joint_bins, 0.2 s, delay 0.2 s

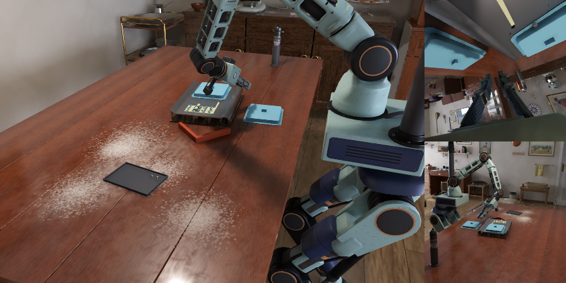R joints -13 48 -25 109 -50 53 -33, 414 -280 102, -26 -81 -53, 94 -35 6, 20. Torso joints 306. Base. Camera 111 928 554, 29 -82 -49, -94 -33 0

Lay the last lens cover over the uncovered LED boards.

154 105 135 136 163 125 117 37 128 128 128 128
